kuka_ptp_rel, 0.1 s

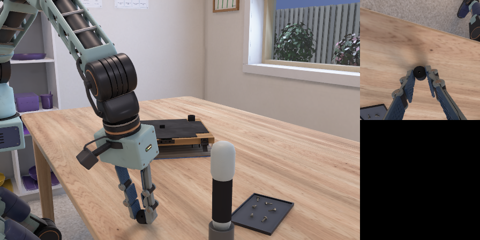R joints 70 52 -8 74 24 60 63, 258 -549 38, 22 13 -97, -50 87 0, 26. Torso joints 277. Base. Camera 5 -1142 375, 48 84 -24, 87 -50 -1

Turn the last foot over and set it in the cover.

PTP_REL {A1 2.77, A2 1.82, A3 1.71, A4 -2.09, A5 2.01, A6 2.56, A7 -2.17}
GRIP(0.0)
